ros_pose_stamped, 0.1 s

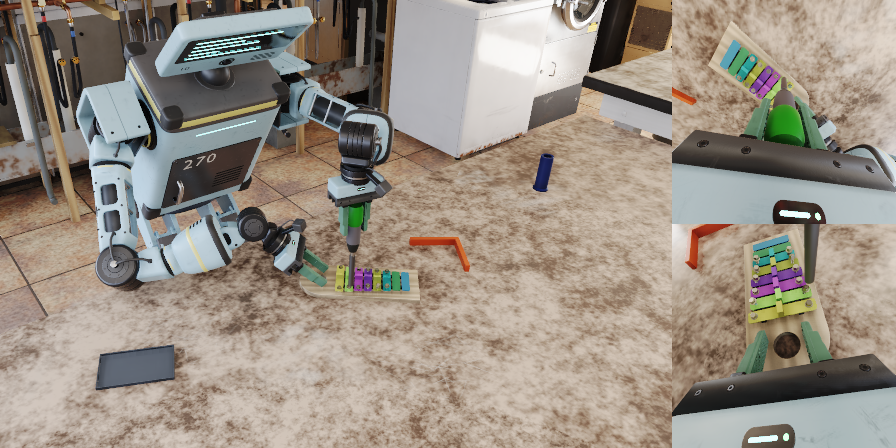R 528 40 27, 51 59 -63, 76 -65 0, 48. L 610 63 194, 0 0 -100, -21 -98 0, 38. Base. Camera 1486 -697 915, -66 54 -53, 62 79 3
right_pose: {position: {x: 0.5279, y: 0.0402, z: 0.0270}, orientation: {x: -0.822, y: -0.375, z: -0.390, w: 0.178}}
right_gripper: {position: 0.0476}
left_pose: {position: {x: 0.6100, y: 0.0630, z: 0.1937}, orientation: {x: 0.994, y: -0.107, z: 0.000, w: 0.002}}
left_gripper: {position: 0.0377}
base: {forward: 0.0000, left: 0.0000, turn_left: 0.000}

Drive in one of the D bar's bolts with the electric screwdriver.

right_pose: {position: {x: 0.5278, y: 0.0398, z: 0.0221}, orientation: {x: -0.824, y: -0.376, z: -0.386, w: 0.175}}
left_pose: {position: {x: 0.6102, y: 0.0630, z: 0.1944}, orientation: {x: 0.994, y: -0.107, z: 0.000, w: 0.002}}
left_gripper: {position: 0.0276}
base: {forward: 0.0000, left: 0.0002, turn_left: 0.000}
